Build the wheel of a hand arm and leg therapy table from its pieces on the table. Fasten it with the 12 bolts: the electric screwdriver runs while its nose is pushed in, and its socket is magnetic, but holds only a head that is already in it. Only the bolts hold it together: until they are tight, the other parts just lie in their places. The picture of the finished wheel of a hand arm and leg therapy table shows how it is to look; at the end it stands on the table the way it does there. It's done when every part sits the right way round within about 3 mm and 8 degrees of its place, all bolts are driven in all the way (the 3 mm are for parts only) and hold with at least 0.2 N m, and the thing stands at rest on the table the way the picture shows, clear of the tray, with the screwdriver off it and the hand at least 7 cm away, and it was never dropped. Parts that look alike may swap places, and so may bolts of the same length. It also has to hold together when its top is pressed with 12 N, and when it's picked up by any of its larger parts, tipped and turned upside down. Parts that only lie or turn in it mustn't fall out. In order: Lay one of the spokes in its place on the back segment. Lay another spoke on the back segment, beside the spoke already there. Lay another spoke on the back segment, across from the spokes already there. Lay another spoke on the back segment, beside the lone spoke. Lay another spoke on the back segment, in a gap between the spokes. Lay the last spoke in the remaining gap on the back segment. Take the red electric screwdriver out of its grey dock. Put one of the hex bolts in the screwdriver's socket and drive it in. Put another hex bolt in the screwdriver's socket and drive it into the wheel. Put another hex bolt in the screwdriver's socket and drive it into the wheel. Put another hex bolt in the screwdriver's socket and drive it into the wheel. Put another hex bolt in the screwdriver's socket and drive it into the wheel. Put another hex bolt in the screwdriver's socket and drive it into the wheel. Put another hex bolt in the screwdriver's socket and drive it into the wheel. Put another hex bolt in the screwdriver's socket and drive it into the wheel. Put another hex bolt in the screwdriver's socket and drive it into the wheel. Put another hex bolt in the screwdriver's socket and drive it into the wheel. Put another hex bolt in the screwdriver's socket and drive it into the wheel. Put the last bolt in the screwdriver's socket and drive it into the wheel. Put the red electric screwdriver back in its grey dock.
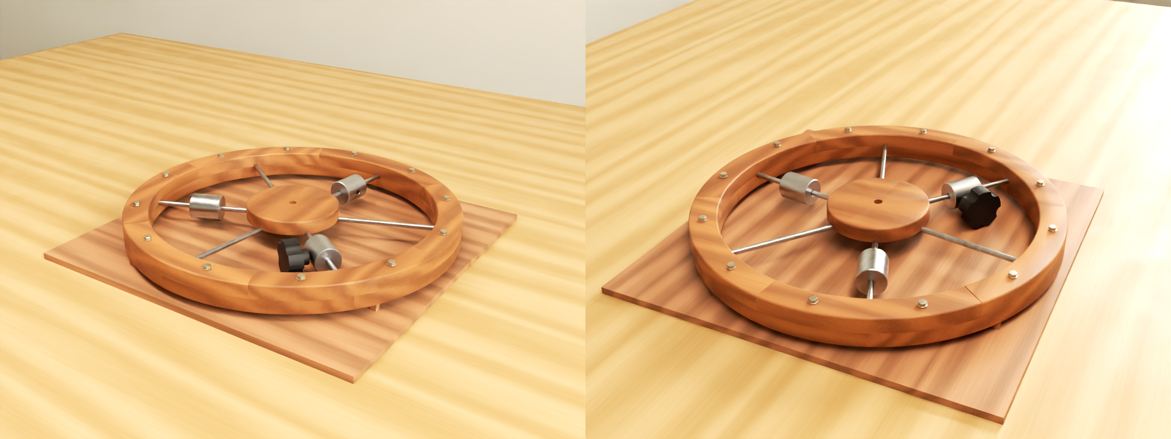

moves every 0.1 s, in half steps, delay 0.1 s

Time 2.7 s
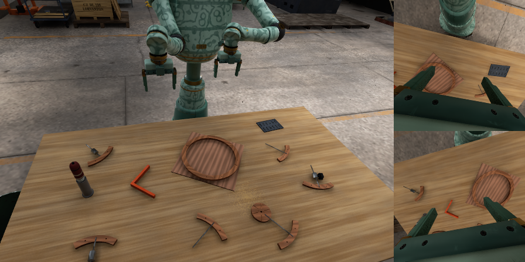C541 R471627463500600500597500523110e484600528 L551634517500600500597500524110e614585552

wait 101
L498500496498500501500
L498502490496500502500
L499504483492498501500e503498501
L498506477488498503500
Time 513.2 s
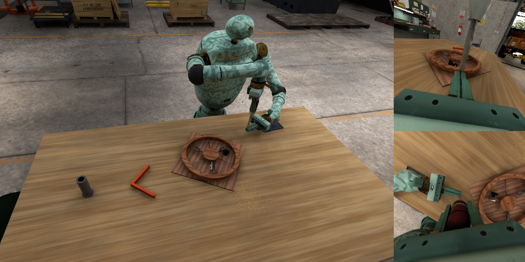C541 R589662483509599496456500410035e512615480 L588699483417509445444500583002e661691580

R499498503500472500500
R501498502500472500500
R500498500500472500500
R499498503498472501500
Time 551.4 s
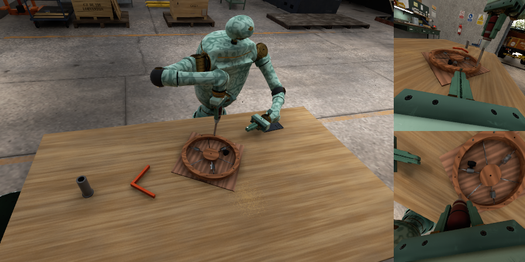C541 R543675480509599495449500414035e466627492 L588699484417509445444500583002e661692581

R501502502
R498502501
R498504501
R499508503
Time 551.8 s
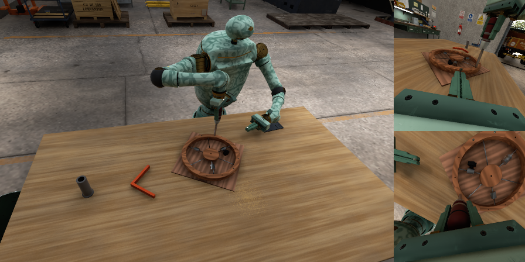C541 R543676480509599495449500414035e466628492 L588699484417509445444500583002e661692581

R499510503
R499508503
R499508503
hold
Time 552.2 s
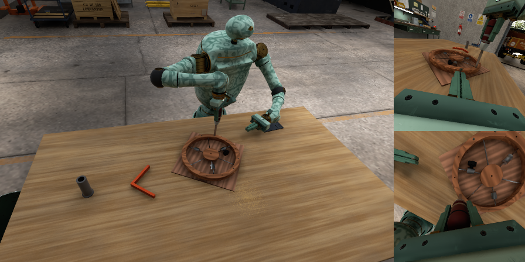C541 R543678480509599494450500413035e466628492 L588699484417509445444500583002e661692581

R498506501
hold
hold
hold
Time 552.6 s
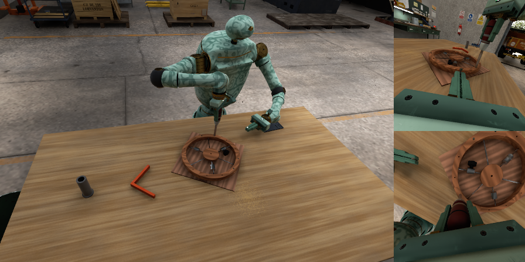C541 R543678480509599494449500414035e466629492 L588699484417509445444500583002e661692581

R501504502
R500498500501498502500
R498492501503496501500
R498488501500494500500
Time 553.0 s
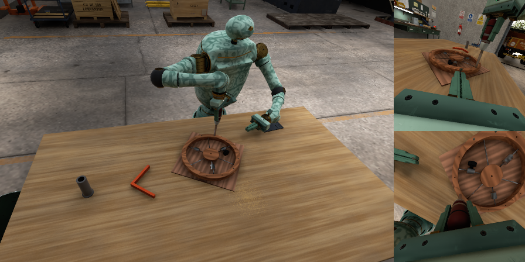C541 R543677480509599495450500413035e467628492 L588699484417509445444500583002e661692581

R498486501500496500500
hold
hold
hold
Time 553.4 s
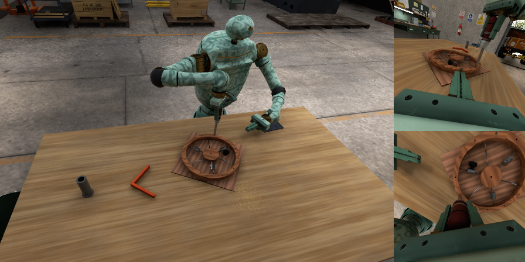C541 R543675480509599495452500412035e466628492 L588699484417509445444500583002e661692581

hold
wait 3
R501492502e501490502
R503484503 Le500500500
R513472505500504500500e514484492
